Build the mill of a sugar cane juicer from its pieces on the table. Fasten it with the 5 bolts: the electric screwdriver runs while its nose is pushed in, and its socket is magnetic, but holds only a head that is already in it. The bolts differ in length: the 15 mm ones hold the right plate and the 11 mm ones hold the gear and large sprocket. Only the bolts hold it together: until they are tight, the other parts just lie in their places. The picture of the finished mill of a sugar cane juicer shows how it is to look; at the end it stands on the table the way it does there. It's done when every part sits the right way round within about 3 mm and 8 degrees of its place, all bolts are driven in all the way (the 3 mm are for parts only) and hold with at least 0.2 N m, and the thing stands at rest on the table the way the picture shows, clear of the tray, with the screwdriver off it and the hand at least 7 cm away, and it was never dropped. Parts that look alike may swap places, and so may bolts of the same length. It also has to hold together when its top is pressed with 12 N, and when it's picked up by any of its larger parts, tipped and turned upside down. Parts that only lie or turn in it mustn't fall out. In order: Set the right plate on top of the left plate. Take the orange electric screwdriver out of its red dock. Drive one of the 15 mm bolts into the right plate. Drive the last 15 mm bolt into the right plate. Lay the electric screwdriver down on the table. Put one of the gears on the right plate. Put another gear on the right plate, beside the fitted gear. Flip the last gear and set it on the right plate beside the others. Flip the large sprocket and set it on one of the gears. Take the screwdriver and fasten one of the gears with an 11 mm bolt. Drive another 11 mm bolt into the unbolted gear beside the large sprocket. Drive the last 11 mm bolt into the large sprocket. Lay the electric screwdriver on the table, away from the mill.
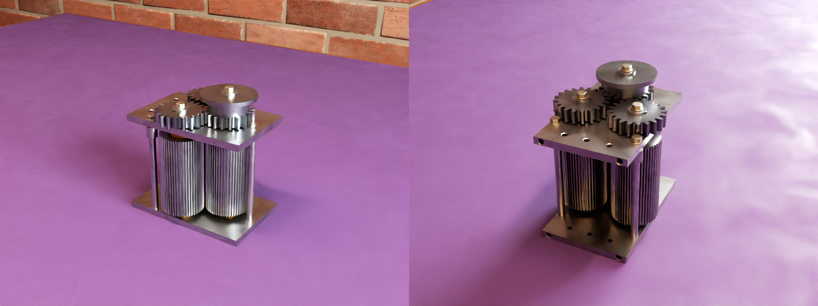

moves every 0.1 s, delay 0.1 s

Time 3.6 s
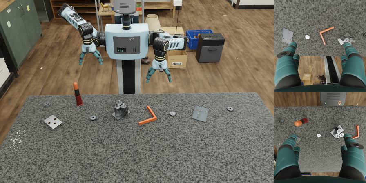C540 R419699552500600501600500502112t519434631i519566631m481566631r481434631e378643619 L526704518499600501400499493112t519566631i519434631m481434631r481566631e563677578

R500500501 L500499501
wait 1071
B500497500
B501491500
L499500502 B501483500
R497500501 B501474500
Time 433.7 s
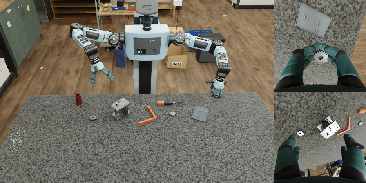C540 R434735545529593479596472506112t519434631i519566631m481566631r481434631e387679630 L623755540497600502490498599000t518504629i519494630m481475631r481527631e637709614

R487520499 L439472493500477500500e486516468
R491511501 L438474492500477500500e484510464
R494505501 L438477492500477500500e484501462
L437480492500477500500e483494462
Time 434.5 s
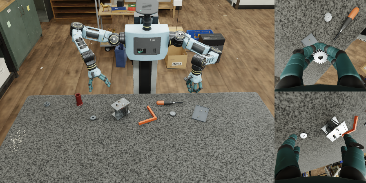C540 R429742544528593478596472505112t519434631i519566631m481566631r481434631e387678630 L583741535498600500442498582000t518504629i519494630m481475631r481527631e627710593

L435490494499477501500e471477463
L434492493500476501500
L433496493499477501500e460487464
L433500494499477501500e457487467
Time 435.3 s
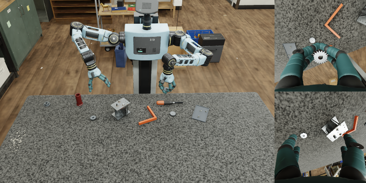C540 R429743545528593478596472505112t519434631i519566631m481566631r481434631e387678630 L538738531498600498408499540000t518504629i519494630m481475631r481527631e603700569

L437515494498480502500
L439519494499481502500
L443519494499483502500
L449518494499486501500
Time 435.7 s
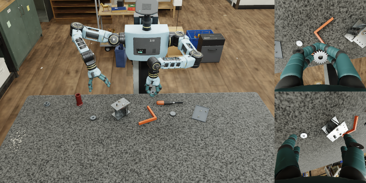C540 R429742545528593478596472505112t519434631i519566631m481566631r481434631e387678630 L517743529499600497401499517000t518504629i519494630m481476631r481527631e585699563

L458514495498489501500
L468509497498493501500
L479504499499496502500
L488502500
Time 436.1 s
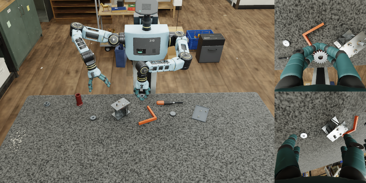C540 R429743544528593478596472505112t519434631i519566631m481566631r481434631e387678630 L501748527500600496400500502000t518504629i519494630m481476631r481527631e569701561

hold
L498500501
hold
hold
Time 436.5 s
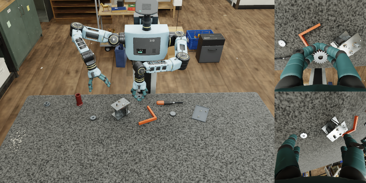C540 R429742544528593478596472505112t519434631i519566631m481566631r481434631e387678630 L498749526498600496400498501000t518504629i519494630m481476631r481527631e566701562

hold
hold
hold
B500494500
B500483500
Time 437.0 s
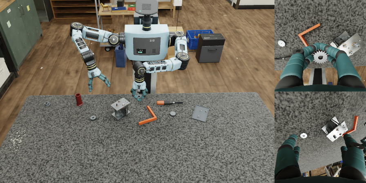C540 R429742544528593478596473505112t519434631i519566631m481566631r481434631e386678630 L497749526498600495400498501000t518504629i519494630m481476631r481527631e566701562

B500469500
B500458500
B500451500
B500449501
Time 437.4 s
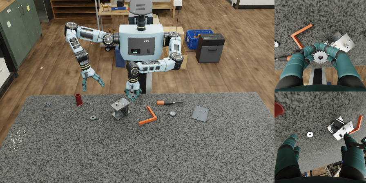C540 R416742544528594478596473505112t519434631i519566631m481566631r481434631e376678630 L484749526498600495400498501000t518504629i519494630m481476631r481527631e555701561

B500451501
B500458500
B500469500
R504498501500500500500 B500484500
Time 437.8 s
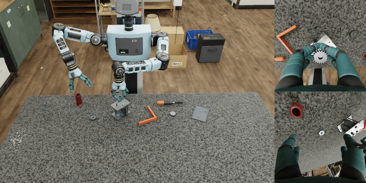C540 R396743544528593478596472505112t519434631i519566631m481566631r481434631e356678630 L464749526498600495400498501000t518504629i519494630m481476631r481527631e536701561

hold
hold
L503499501
hold
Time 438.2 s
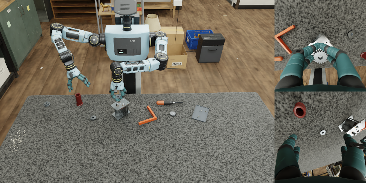C540 R396742544528593478596472505112t519434631i519566631m481566631r481434631e352679629 L464749526498600495400498501000t518504629i519494630m481476631r481527631e532701561

hold
hold
hold
hold
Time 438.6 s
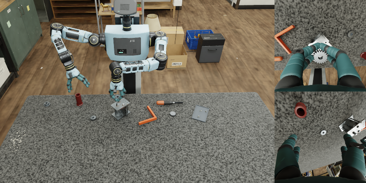C540 R394742544529593478596472505112t519434631i519566631m481566631r481434631e352679630 L462749526498600495400498501000t518504629i519494630m481476631r481527631e531701561

hold
hold
hold
hold
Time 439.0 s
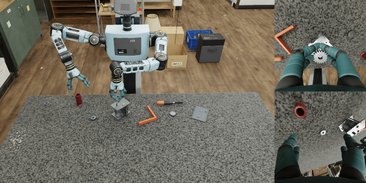C540 R395742544529593478596472505112t519434631i519566631m481566631r481434631e352679630 L463749526498600495400498501000t518504629i519494630m481476631r481527631e532701561

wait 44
L501500501
L500503501
L498507501
L496514501
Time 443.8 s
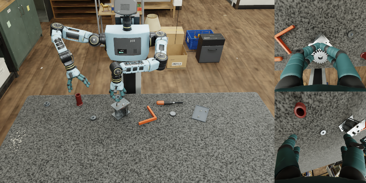C540 R395742544528593478596472505112t519434631i519566631m481566631r481434631e352679630 L462750526498600495400498501000t518504629i519494630m481476631r481527631e531701561

L494519500
L496519501
L498515501
L501511502
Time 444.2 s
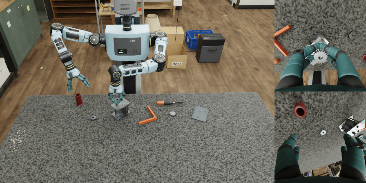C540 R395742544528593478596472505112t519434631i519566631m481566631r481434631e352679630 L461756526498600496400498501000t518504629i519494630m481476631r481527631e529704562

L502508502
L502505502
hold
L501500501
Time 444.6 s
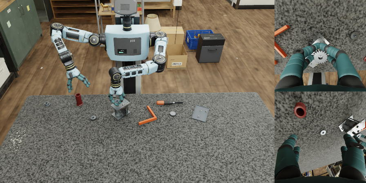C540 R395742544528593478596472505112t519434631i519566631m481566631r481434631e352679630 L461759526498600495400498501000t518504629i519494630m481476631r481527631e530706562

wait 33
L501500501
L501501502
hold
L501501503
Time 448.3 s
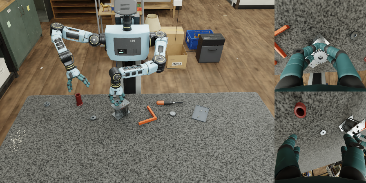C540 R395742544529593478596472505112t519434631i519566631m481566631r481434631e352679630 L461759526498600495400498501000t518504629i519494630m481476631r481527631e530706562

L501501502
hold
hold
hold
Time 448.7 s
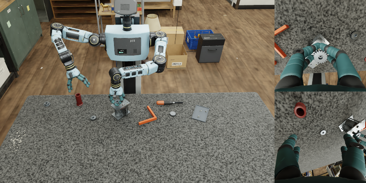C540 R395742544529593478596472505112t519434631i519566631m481566631r481434631e352679630 L461760526498600495400498501000t518504629i519494630m481476631r481527631e530707562

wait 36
L501500502
L501501502
L501502502
L501503501
L501504501
L502505501
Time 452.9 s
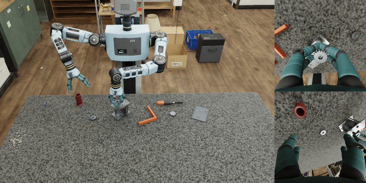C540 R395742544529593478596472505112t519434631i519566631m481566631r481434631e352679630 L461761526498600495400498501000t518504629i519494630m481476631r481527631e530707562

L502506502
L502506501
L501506501
L500506501
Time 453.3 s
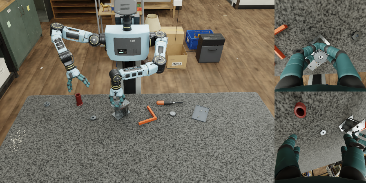C540 R395742544529593478596472505112t519434631i519566631m481566631r481434631e352679630 L461763526498600495400498501000t518504629i519494630m481476631r481527631e530708562

L500507501
L500506501
L500505501
L500504501
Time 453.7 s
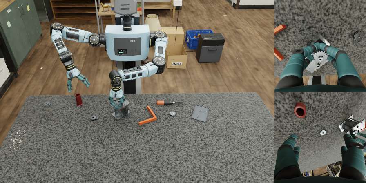C540 R395742544528593478596472505112t519434631i519566631m481566631r481434631e352679630 L461765526498600496400498501000t518504629i519494630m481476631r481527631e529709562

L501503501
L501502502
hold
hold
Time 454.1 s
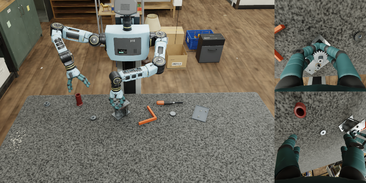C540 R395742544528593478596472505112t519434631i519566631m481566631r481434631e352679630 L461766526498600495400498501000t518504629i519494630m481476631r481527631e529710563

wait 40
L501500502500499500500
L501500501500497500500
L502500501
hold
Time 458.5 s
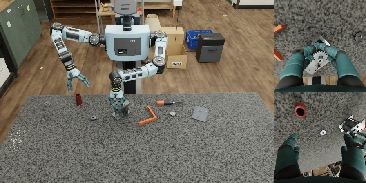C540 R395742544528593478596472505112t519434631i519566631m481566631r481434631e352679630 L461766526498600495400498500000t518504629i519494630m481476631r481527631e529710563

L501500501500501500500
L501500501500503500500
L500500502500505500500
L500500501
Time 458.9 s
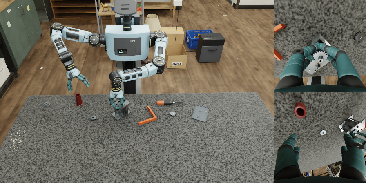C540 R395742544529593478596472505112t519434631i519566631m481566631r481434631e352679630 L461766526498600496400498500000t518504629i519494630m481476631r481527631e529710563

hold
L501500501499499500500
L501500501499498500500
hold
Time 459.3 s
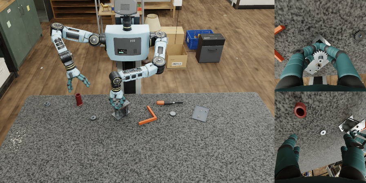C540 R395742544529593478596472505112t519434631i519566631m481566631r481434631e352679630 L461766526498600496400498503000t518504629i519494630m481476631r481527631e529710563

hold
L501500501500499500500
hold
hold
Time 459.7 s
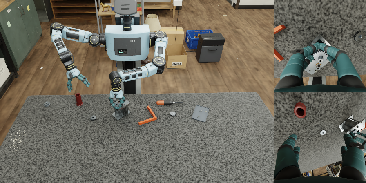C540 R395742544528593478596472505112t519434631i519566631m481566631r481434631e352679629 L461766526498600495400499501000t518504629i519494630m481476631r481527631e529710563

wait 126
Lt501483489i500528480m500533485r500466485
Lt501499497i500510492m500520493r500479493
Lt500517501i500487500m500503499r500495499
Lt500519502i500477501m500497500r500501500
Lt500520502m500497500
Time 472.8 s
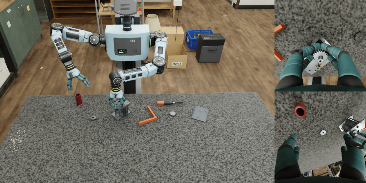C540 R395742544529593478596472505112t519434631i519566631m481566631r481434631e352679629 L461766526499600495400499501005t519512629i519491629m481474631r481528631e529710563

L502500501m500497500
hold
Lm500497501
Lm500496501
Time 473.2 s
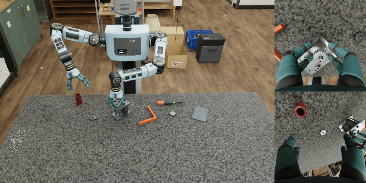C540 R395742544529593478596472505112t519434631i519566631m481566631r481434631e352679630 L461767526499600495400499501040t519528631i519472631m481474630r481529631e529710563

hold
L502498501t500501500m500495501r500499500
L501495501m500494501
L502488501t500501500i500499500m500493501r500500501
L502479501m500493501e501488498
L508472501500499501500t500502500i500498500m500492501r500501500
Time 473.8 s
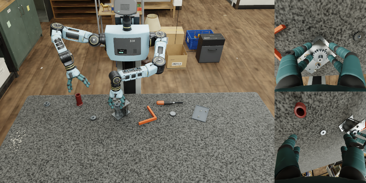C540 R395742544529593478596472505112t519434631i519566631m481566631r481434631e352679630 L461765526499600495400499501041t519529631i519472631m481471631r481529631e529709562

L517469499501498501500m500498500
L531475497503496502500i500498500m500501499r500502499
L545485494504494503500
L556496492505493503500t500501500i500498500
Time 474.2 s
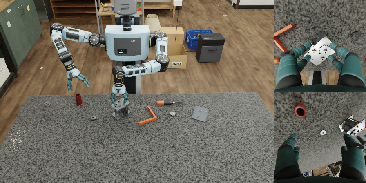C540 R395742544529593478596472505112t519434631i519566631m481566631r481434631e352679630 L467755525497600497400497498044t519530631i519470631m481468631r481530631e534705561

L561505492504492503500r500501500e549505506
L563511495504492502500t500502500i500498500m500499500r500501500
L563514500504492502500
L563514504504493501500t500502500r500502500
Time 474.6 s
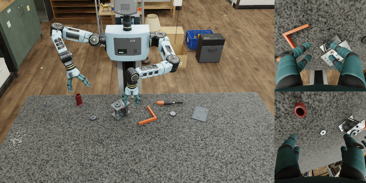C540 R395742544529593478596472505112t519434631i519566631m481566631r481434631e352679630 L487757523493600500401493488047t519532631i519468631m481468631r481531631e551707563

L563513507503493501500
L564513507503493500500i500498500m500498500r500502500
L564514508502493500500e545502526
L564515510502493499500t500501500
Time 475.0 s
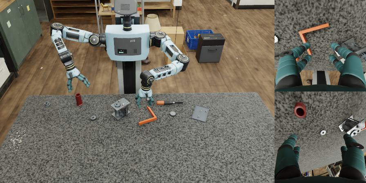C540 R395742544529593478596472505112t519434631i519566631m481566631r481434631e352679630 L508761525492600503402492480050t519533631i519467631m481467631r481533631e569710570

L564515512502493499500
L563515514502493498500
L561516515501494498500
L560517517501494497500
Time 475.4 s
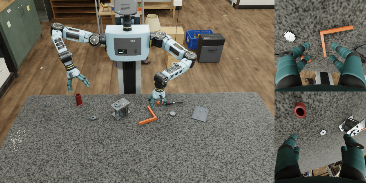C540 R395742544529593478596472505112t519434631i519566631m481566631r481434631e352679630 L532767529492600504405494471051t519534631i519466631m481466631r481533631e586710584

L560520518501494497500
L555524518501495497500e523496531
L547529515501496496500
L533531511501497497500
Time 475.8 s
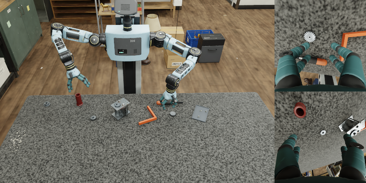C540 R395742544529593478596472505112t519434631i519566631m481566631r481434631e352679630 L549774535495600504406497465051t519534631i519466631m481466631r481533631e593710593

L519531506
L507527503
L502520502
L500513502
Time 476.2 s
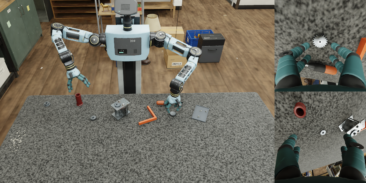C540 R395742544528593478596472505112t519434631i519566631m481566631r481434631e352679629 L555784536497600505407499463052t519534631i519466631m481466631r481533631e595711597

hold
hold
hold
hold
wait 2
